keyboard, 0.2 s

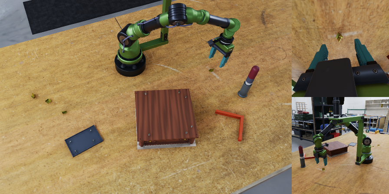R 381 1016 965, -12 99 -8, 57 0 -82, 70. Camera 1097, 1 81 58, 100 -1 0

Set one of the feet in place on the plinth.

> a1 f2 w1 k1 q3 j2 x30
